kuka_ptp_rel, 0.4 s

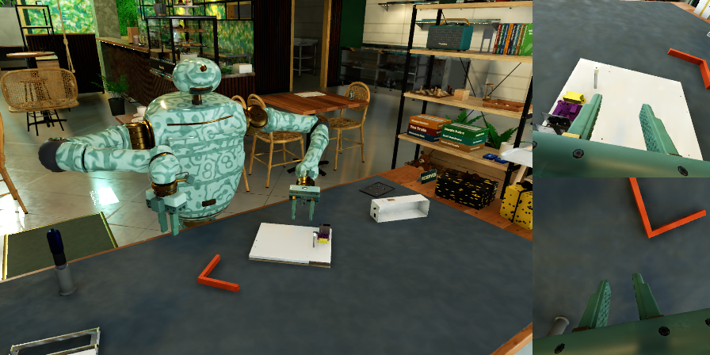R joints 116 55 -102 117 130 -104 -27, 459 -245 941, 0 -1 -100, 86 51 0, 30. L joints 49 81 -71 130 17 -16 -123, 464 230 852, 66 -57 -49, -65 -76 1, 51. Torso joints 244. Base. Camera 1419 -494 1505, -79 48 -39, 52 86 0

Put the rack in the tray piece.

R: PTP_REL {A1 0.07, A2 -0.26, A3 -0.03, A4 -0.04, A5 0.06, A6 -0.04, A7 0.22}
L: PTP_REL {A1 -0.12, A2 0.11, A3 0.04, A4 -0.19, A5 -0.20, A6 0.41, A7 0.02}
SET_base({forward -0.3, left -102.4, turn_left 0.00})
